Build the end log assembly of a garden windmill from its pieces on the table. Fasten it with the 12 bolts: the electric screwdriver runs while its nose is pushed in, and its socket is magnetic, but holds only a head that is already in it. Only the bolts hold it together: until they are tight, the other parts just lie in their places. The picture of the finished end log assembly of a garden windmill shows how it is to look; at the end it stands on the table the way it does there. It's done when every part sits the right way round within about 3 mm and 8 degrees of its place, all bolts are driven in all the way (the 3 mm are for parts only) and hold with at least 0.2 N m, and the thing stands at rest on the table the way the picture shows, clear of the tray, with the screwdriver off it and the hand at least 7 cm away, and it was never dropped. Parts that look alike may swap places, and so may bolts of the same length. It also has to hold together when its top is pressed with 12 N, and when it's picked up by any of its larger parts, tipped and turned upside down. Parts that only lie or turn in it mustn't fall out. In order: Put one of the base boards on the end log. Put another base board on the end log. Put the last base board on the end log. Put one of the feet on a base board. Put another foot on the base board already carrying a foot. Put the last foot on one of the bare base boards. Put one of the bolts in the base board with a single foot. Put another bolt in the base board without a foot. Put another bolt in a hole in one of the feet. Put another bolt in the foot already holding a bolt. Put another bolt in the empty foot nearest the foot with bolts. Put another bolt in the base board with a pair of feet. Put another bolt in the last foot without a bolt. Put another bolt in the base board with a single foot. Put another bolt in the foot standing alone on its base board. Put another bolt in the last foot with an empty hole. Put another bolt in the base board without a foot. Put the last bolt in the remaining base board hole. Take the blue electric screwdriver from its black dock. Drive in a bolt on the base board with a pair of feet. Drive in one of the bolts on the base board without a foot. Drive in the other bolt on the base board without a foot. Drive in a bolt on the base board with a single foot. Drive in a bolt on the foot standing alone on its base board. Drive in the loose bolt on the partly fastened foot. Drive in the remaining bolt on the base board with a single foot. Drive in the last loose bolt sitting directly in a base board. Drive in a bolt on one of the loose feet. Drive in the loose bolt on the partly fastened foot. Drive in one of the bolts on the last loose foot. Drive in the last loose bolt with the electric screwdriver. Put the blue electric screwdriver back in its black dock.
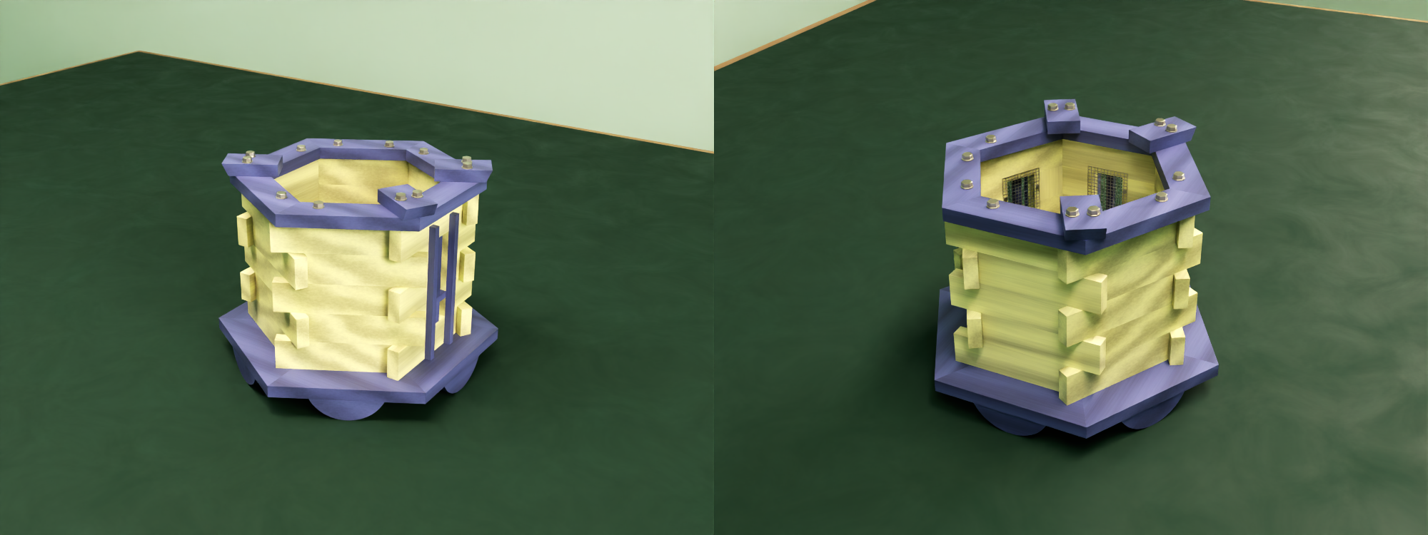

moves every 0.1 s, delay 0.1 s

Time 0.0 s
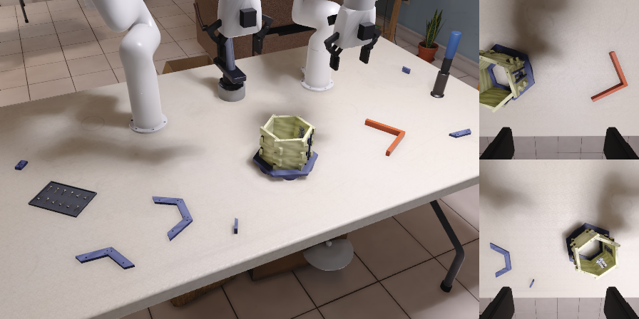C538 R499622504500600500591500542089e403566551 L572635520501600501591499542089e581564626

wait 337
R498504496500502500496 L502501502500497500500
R493511489500505500500 L505502504500491500500
R488520480500509500490 L510503508500484500500
R484526474500512500500 L513504510500478500500
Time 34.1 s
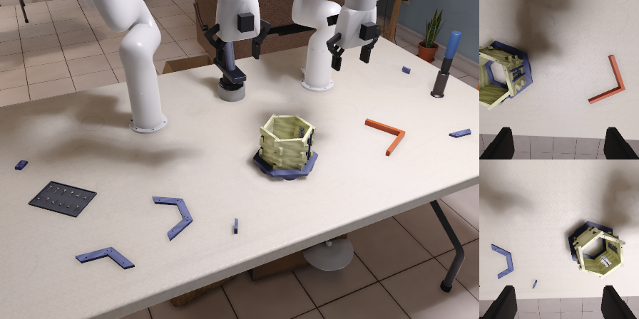C538 R497625501500600500593500538084e403566551 L573635521501600501587499549089e581564627

R482531470500513500491 L516504513500474500500
R482533468500514500500 L515504513500473500500
R481534465500515500491 L515504513500472500500
R481532465499515499500 L515504512500472500500
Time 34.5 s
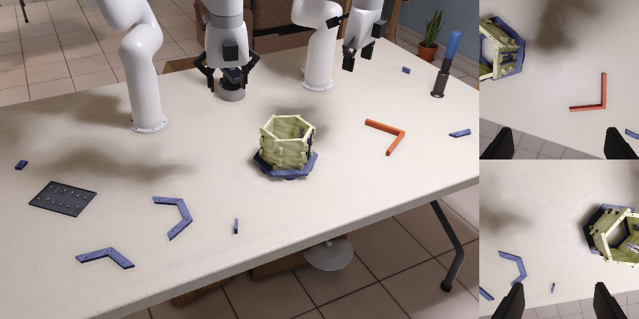C538 R490637488499600501598500519069e404566552 L579637526500600501563499578089e582565632

R480531464499515499491 L516504512500472500500
R482531464499514500500 L516504512500473500500
R482531465500514500493 L515505513501474500500
R482532465500515500500 L515505513500474500500
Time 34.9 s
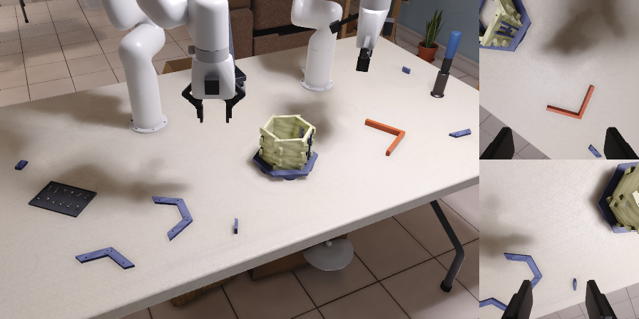C538 R482650474500600501600500498054e410565550 L586639531500600501528499596089e582566637

R481534465499515500497 L513505511500477500500
R481533466499514499500 L509503508500483500500
R479533466499515499496 L506501505500489500500
R479533466499515500500
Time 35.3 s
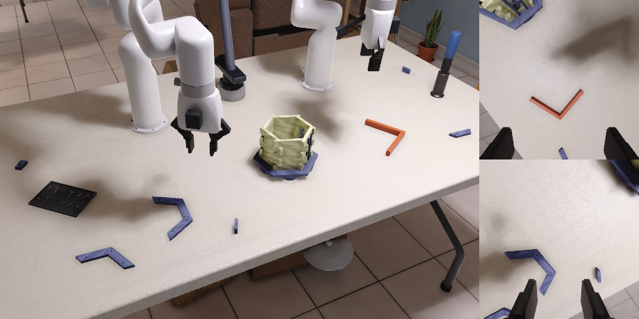C538 R474664459500600501597500477046e421564545 L590640535500600501498499600089e581567641

R482533467499515500497
R481534467499515500500
R482533467499514499497
R484531468499513499500
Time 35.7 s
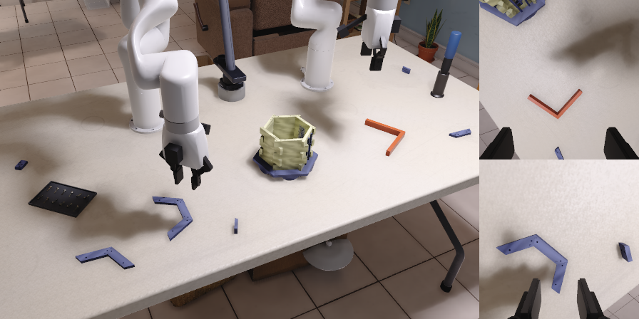C538 R466678446499600501590501457038e437567537 L591640536500600500496500600089e581567642

R486526471499512500500
R490520478499509500500
R495513486499506500500
R497506494
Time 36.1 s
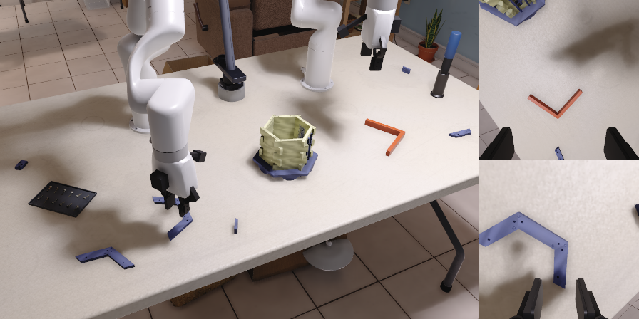C538 R461688435500600500583500444036e447573527 L591640536500600500496500600089e581567642

R500501498500501499503
R500499500500500499503e503501501
R500500500500500500503
R502500501500499500495
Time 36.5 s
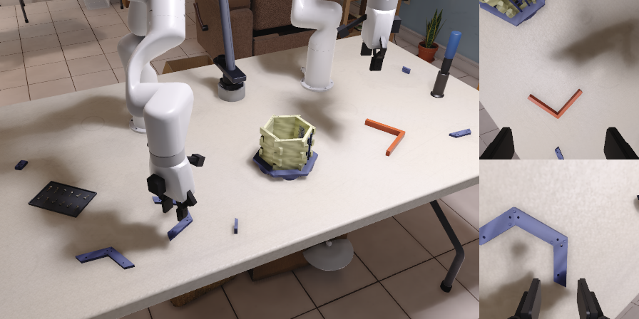C538 R460689434501600500582500442038e449575525 L591640536500600500496500600089e581567642

hold
hold
R500500500500500500505
hold
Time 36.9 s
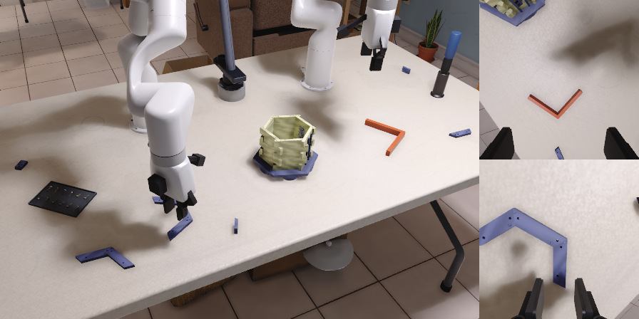C538 R461689434500600500582500443034e449575526 L591640535500600500496499600089e581567642

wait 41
R501504500
R502514501500501500500
R502523501500502501500
R501526501
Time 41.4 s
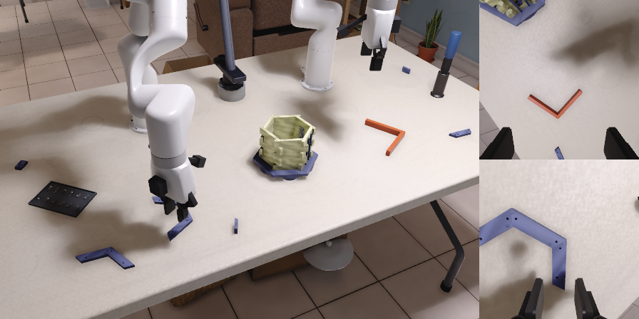C538 R461691434501600500582500442034e450576525 L591640536500600500496500600089e581567642

R500521499
R499516500
R499510500
R500507500
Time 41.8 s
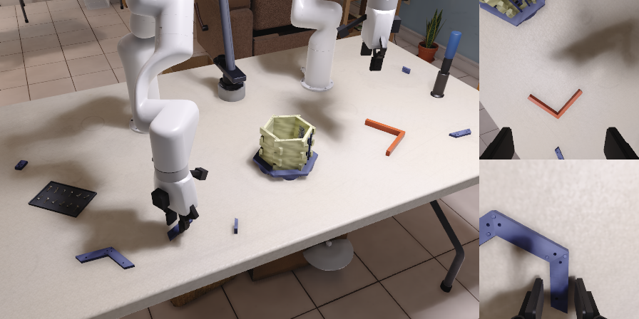C538 R461700434499600500581501441034e454579521 L591640536500600500496500600089e581567642

R499505500
hold
R500500500
R499500500500500500479
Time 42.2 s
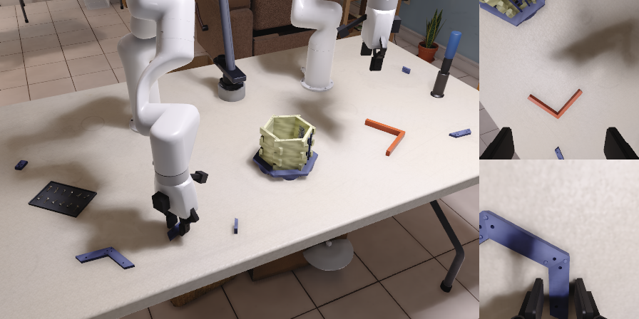C538 R461702434500600500581500441034e454580520 L591640536500600500496500600089e581567642

hold
hold
hold
hold
